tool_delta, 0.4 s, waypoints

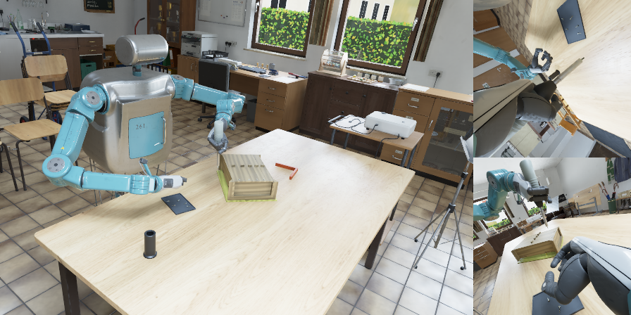R -190 692 1282, -5 44 90, 100 -1 6, 3, tips 18 34 107, 18 60 108, 7 43 74. L 8 543 1291, 51 36 -78, 84 -39 38, 0, tips 37 -66 101, 20 -34 72, 5 -34 71. Base. Camera 841, 4 40 91, 100 -10 0

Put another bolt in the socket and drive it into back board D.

R471501544486449512499t500500500i500499500m500500500 L557595538489511501500t498496498i503491482m500492483 B500500500
